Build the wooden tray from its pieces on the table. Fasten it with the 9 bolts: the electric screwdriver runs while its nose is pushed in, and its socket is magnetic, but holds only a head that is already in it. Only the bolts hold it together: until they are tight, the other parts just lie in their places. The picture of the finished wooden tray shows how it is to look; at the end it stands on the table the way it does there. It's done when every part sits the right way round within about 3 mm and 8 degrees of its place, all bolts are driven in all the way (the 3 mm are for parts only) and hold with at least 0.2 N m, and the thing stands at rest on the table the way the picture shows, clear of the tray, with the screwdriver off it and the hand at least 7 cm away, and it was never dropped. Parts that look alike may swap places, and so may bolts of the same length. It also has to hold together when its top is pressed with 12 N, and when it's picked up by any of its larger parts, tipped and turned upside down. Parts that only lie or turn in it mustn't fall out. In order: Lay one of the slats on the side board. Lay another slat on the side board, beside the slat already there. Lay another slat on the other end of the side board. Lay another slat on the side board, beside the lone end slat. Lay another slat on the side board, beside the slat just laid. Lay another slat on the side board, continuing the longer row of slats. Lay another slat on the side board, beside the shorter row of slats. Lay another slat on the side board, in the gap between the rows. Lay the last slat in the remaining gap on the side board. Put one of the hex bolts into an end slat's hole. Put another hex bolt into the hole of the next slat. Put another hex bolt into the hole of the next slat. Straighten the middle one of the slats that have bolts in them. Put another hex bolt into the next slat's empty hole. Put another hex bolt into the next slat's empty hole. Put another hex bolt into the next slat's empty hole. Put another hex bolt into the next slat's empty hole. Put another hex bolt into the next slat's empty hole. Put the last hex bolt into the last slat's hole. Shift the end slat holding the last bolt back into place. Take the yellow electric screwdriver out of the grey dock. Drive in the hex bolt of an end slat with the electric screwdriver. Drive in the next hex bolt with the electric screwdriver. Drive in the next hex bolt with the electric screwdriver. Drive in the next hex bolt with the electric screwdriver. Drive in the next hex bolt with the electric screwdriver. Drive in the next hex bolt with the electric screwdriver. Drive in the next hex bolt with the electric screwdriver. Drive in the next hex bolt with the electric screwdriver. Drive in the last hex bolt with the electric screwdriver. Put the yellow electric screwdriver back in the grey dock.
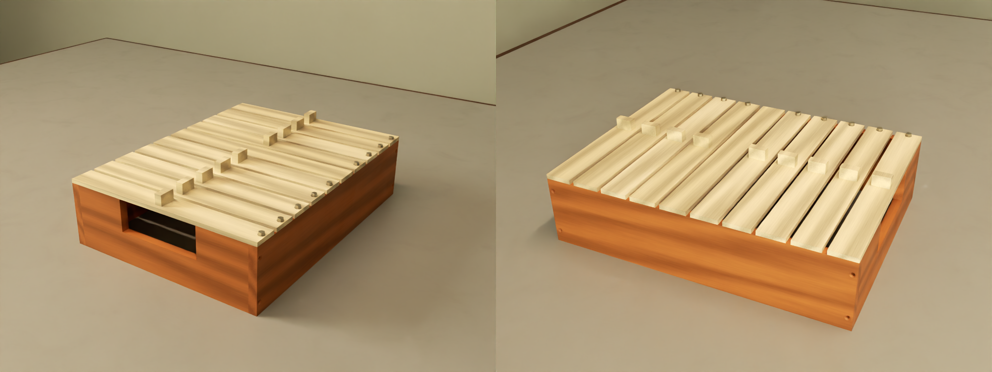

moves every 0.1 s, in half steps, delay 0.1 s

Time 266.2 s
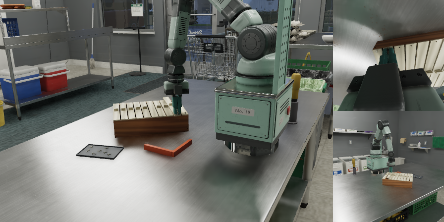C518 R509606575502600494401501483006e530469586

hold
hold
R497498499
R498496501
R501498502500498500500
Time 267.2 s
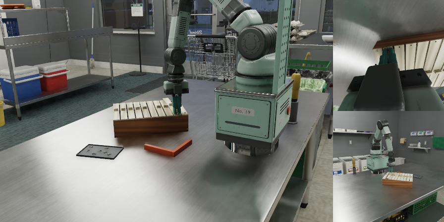C518 R509606575502600493402501482006e531469586

R500502500
hold
hold
R500502500
hold
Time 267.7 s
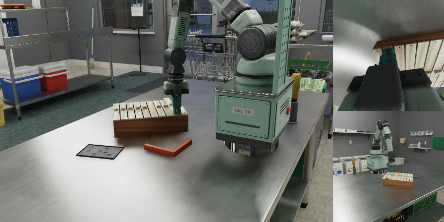C518 R509606575502600493402501482006e530470586

hold
R498502501500502500500
R498504501
hold
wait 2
R499502503
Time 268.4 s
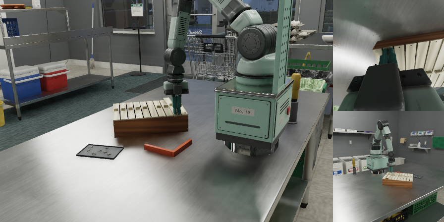C518 R509606575502600493401501483006e530470586

R497502503
R496502506
R497502508
hold
R499502507
R499498503
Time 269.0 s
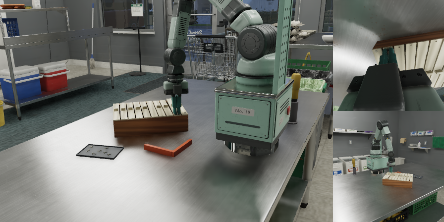C518 R509607575502600492401501483006e531470588

R501496502
R502494499
R501498497
hold
R500502500
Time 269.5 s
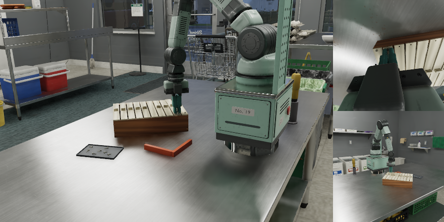C518 R509606575502600493401501483006e531469587

R500502500
R500504500
hold
R500502500
R500502500
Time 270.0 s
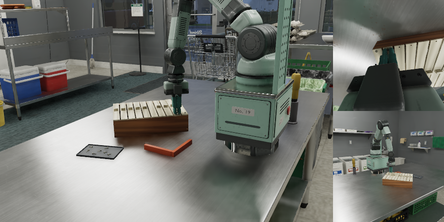C518 R509606575502600493401501483006e531470586

hold
R500504500
hold
R501502502
hold
R503502503
hold
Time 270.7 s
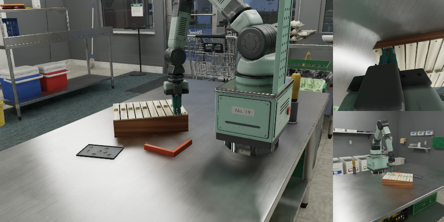C518 R509606575502600493401500483006e531470587

R506502504
R507502506
R508502503
R507502501
R506502500
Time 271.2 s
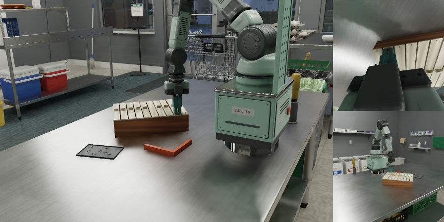C518 R510606575501600493401500483006e531469587

R500500500500500500500
hold
hold
hold
hold
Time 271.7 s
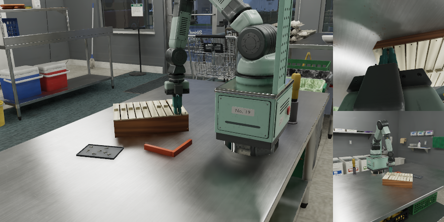C518 R510606575501600493401500483006e531469587

hold
hold
hold
hold
hold
hold
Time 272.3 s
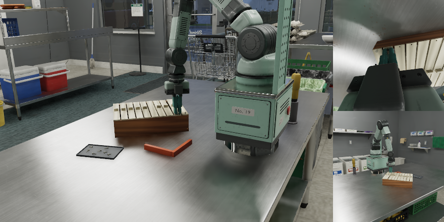C518 R510606575501600493401500483006e531469587

hold
hold
hold
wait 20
R500500500500500500514
R500500500500500500507
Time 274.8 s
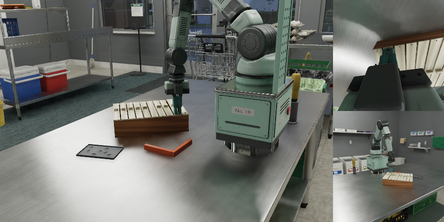C518 R510606575501600493401500483010e531469587

hold
hold
hold
hold
R500492500500500500511
R498468501503498501500
